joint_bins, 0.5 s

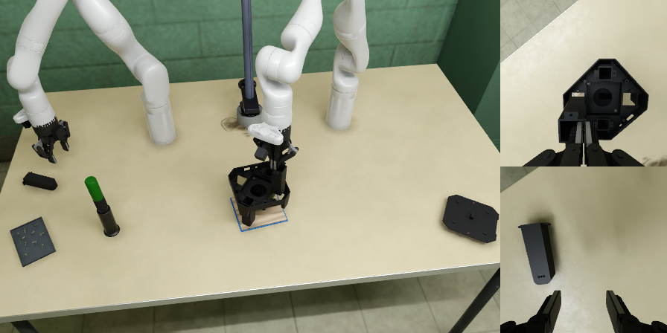R joints -58 25 11 121 171 -35 136, 202 -652 100, 0 1 -100, -87 50 0, 56. L joints 37 31 -1 77 1 73 -3, 465 16 245, 0 1 -100, -58 -81 0, 2. Camera 1292 -143 1121, -68 7 -73, 12 99 -1

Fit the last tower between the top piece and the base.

129 132 135 126 122 128 156 166 128 128 128 128 128 128 128 0
